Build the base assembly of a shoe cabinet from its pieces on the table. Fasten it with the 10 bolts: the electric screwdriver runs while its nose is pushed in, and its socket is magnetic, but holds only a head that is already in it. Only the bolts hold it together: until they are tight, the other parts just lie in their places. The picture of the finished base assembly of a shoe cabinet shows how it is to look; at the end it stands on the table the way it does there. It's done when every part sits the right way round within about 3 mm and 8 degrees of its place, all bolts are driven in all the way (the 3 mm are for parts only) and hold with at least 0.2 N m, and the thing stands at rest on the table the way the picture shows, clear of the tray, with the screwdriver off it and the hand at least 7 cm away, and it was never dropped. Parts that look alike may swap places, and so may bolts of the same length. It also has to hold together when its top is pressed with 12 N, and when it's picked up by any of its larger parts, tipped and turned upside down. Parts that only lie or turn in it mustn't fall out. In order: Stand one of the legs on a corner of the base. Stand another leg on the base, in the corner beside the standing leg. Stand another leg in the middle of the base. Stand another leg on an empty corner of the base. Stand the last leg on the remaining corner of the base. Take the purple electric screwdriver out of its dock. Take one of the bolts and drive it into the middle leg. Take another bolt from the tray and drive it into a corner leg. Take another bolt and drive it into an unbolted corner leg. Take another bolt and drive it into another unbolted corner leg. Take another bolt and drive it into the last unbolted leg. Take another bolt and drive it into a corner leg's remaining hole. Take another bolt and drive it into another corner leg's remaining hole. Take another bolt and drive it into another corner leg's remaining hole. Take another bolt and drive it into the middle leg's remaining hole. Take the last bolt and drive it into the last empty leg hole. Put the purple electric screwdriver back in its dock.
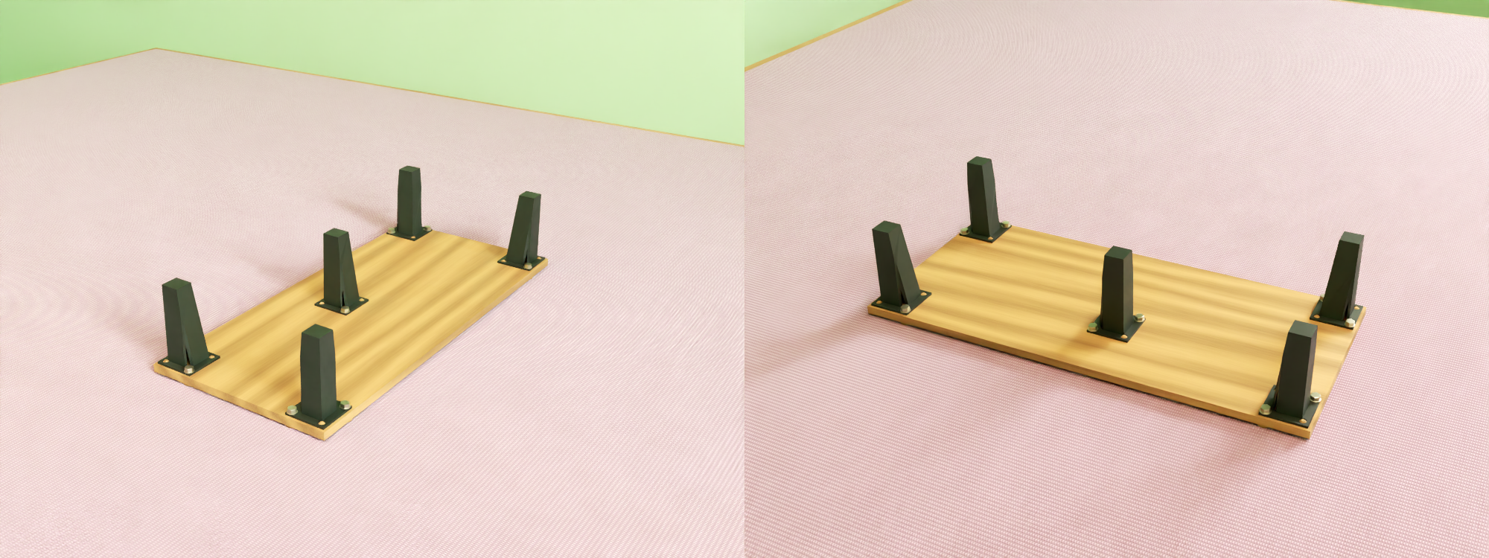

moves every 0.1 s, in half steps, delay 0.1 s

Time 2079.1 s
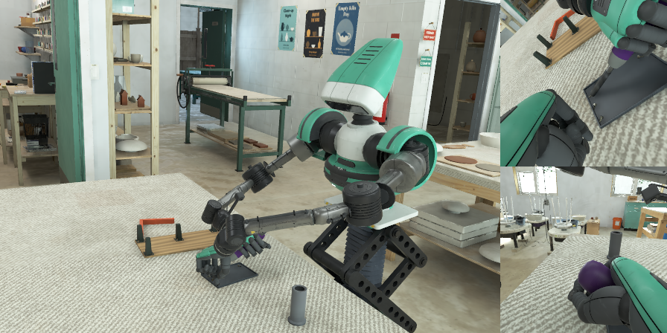C514 R522654584568574501535469411000t535563603i520535571m505536568r491533563l478532560e515618678 L486658546501600499561499421000t521456581i517452624m506457574r490460566l478461560e578589529

R500504498
hold
Ri502510483
R500500498500500498500
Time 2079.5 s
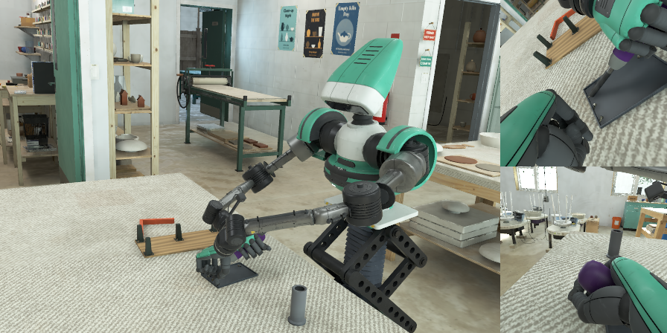C514 R521654583566575501535470411000t535563603i520535571m505536568r491533563l478532560e515618678 L486658546501600499561499421000t521456581i517452624m506457574r490460566l478461560e578589529

hold
hold
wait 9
Rl499510490
hold
